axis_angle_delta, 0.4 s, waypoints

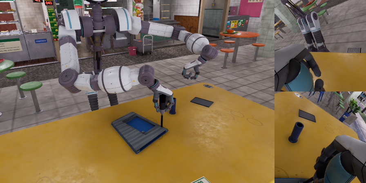R 721 167 907, 3 -4 -100, 10 99 -4, 23, tips 21 29 153, 34 70 154, 10 75 155. L 481 560 932, 0 0 -100, 71 71 0, 0, tips 24 -44 133, 27 -73 135, 9 -54 92. Base. Camera 1529 -368 1458, -83 38 -42, 43 90 -3

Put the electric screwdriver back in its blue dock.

right position: -0.1 0.0 0.3; rotation: -0.15 0.91 -0.39 0.6; gripper: 0.8; thumb: 0.4 3.3 -1.0; index: -0.3 -1.4 -0.6; middle: -0.2 -1.7 -0.8
left position: -0.1 0.0 0.0; thumb: 0.0 0.0 0.0; index: 0.1 0.0 0.0; middle: 0.0 -0.1 -0.1
base: 0.0 0.0 0.0
